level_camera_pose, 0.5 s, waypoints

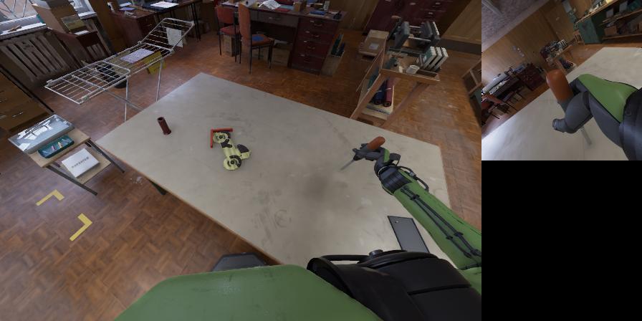R 517 533 451, -41 41 81, 90 8 42, 34, tips 15 22 124, 23 72 125, 6 71 125, -10 41 60. Base. Head -5 54. Camera 1446, 0 81 59, 100 0 0
R629633363459541581590508542034t500500500i500500500m500500500r500500500 B500500500 E500500

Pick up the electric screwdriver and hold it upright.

R629633363460542581591508541027t500504500i500498500m500496500r500499505
